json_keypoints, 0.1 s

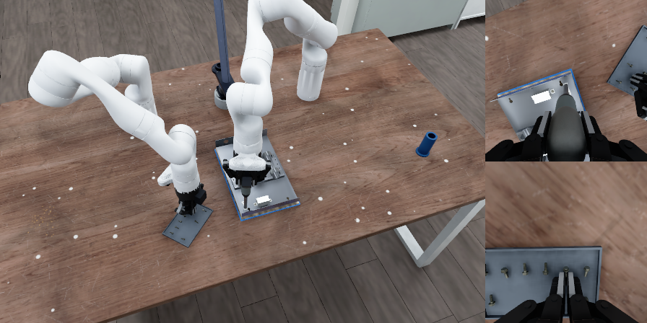R 462 -263 28, 0 0 -100, -67 75 0, 2. L 509 -99 174, 0 0 -100, -34 -94 0, 34. Camera 1131 -337 1096, -58 21 -78, 32 95 1
{"right": {"points": [462.3, -263.7, 148.3, 469.6, -271.4, 28.2, 455.1, -255.2, 28.3]}, "left": {"points": [508.7, -99.0, 294.5, 499.7, -125.0, 174.5, 518.2, -74.0, 174.4]}}

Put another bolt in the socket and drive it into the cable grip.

{"right": {"points": [462.2, -263.7, 148.7, 468.9, -270.8, 28.7, 455.6, -255.9, 28.7]}, "left": {"points": [508.3, -99.0, 293.3, 505.5, -109.0, 173.3, 512.4, -90.0, 173.3]}}
